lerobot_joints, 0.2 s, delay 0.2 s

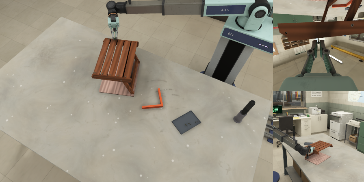R joints 70 81 220 220 73 -104 78, 530 -709 215, 78 58 -24, -59 81 1, 6. Torso joints 675. Base. Camera 1379 -60 1177, -48 -27 -83, -50 87 0
{"j1.pos": 70.0, "j2.pos": 81.3, "j3.pos": 220.1, "j4.pos": 220.4, "j5.pos": 72.6, "j6.pos": -103.8, "j7.pos": 77.9, "grip.pos": 6, "t1.pos": 675.0, "forward.pos": 0.0, "left.pos": 0.0, "turn_left.pos": 0.0}

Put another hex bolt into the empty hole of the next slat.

{"j1.pos": 70.0, "j2.pos": 81.0, "j3.pos": 220.5, "j4.pos": 220.8, "j5.pos": 72.5, "j6.pos": -103.7, "j7.pos": 77.6, "grip.pos": 4, "t1.pos": 675.0, "forward.pos": 0.0, "left.pos": 0.0, "turn_left.pos": 0.0}
